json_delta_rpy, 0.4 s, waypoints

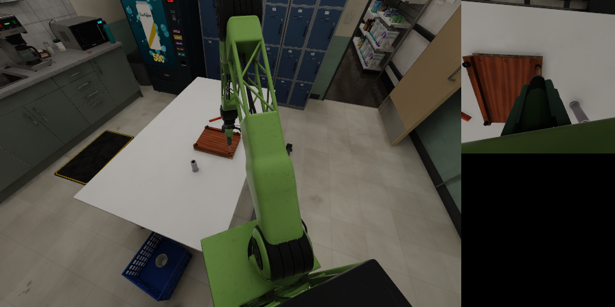R 747 -76 166, 0 0 -100, -94 34 0, 27. Base. Head -19 50. Camera 12 169 964, 61 -21 -77, -33 -94 0

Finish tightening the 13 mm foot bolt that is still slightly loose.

{"arm": {"position": {"x": 0.0, "y": 0.0, "z": -8.0}, "rotation": {"roll": -0.1, "pitch": 0.0, "yaw": 0.1}, "grip": 0.00}, "base": {"forward": 0.2, "left": -0.1, "turn_left": 0.0}, "head": {"pan": 0.1, "tilt": 0.0}}
